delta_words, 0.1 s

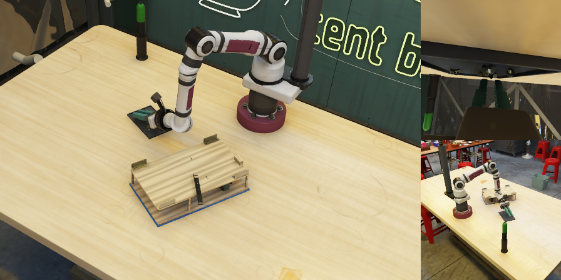R -176 1278 1568, -62 42 66, -73 0 -68, 11. Camera 1301, 4 66 75, 100 -5 0

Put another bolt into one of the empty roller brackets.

R down 1 tipaway 0
